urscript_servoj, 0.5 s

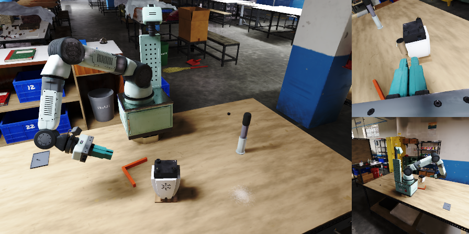R joints 65 56 16 96 40 78 35, 366 -245 209, 30 88 -37, 94 -35 -7, 6. Camera 1102 -277 797, -79 33 -52, 38 93 1
servoj([1.1417, 0.9836, 0.2819, 1.6832, 0.6969, 1.3672, 0.6040])
rq_move(238)

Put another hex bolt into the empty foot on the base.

servoj([1.1561, 1.0313, 0.4374, 1.9479, 0.8564, 1.3100, 0.4123])
rq_move(245)
